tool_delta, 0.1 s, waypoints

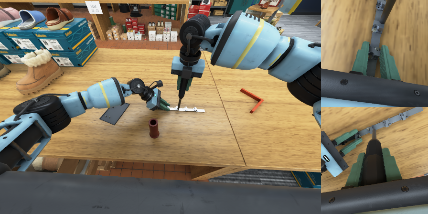R 98 327 356, 0 100 -2, 98 0 -22, 27. L 38 483 366, 74 67 -5, -6 0 -100, 19. Base. Camera 1266, 0 80 60, 100 0 0

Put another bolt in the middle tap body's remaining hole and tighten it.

R500500506500500500473 L500500499500500500481 B500500500
